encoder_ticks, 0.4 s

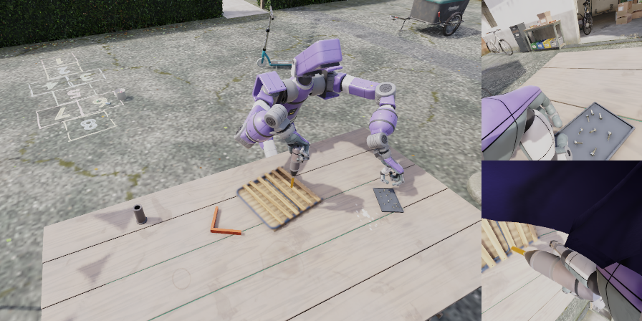R joints 102 49 -20 86 79 -101 -101, 612 -336 287, 75 -15 -65, -17 90 -40, 0, tips 70 93 79, 21 44 90, 5 40 77, -13 44 51. L joints 132 27 -116 82 56 -64 121, 692 134 56, 21 -21 -95, -71 -70 0, 5, tips 18 -33 107, 18 -61 108, 7 -44 74, -10 -40 66. Torso joints 303. Base. Camera 1320 -912 1063, -70 31 -64, 42 91 -1
3213,2600,1824,3022,2947,898,899,0,70,93,79,21,44,90,5,40,77,-13,44,51,3551,2350,728,2984,2690,1315,3424,5,18,-33,107,18,-61,108,7,-44,74,-10,-40,66,303,0,0,2048

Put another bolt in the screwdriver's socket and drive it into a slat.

3218,2599,1823,3019,2948,893,901,0,65,95,81,21,42,84,5,41,70,-13,46,48,3517,2344,725,2971,2658,1330,3444,5,18,-33,107,18,-61,108,7,-44,74,-10,-41,65,303,0,0,2048
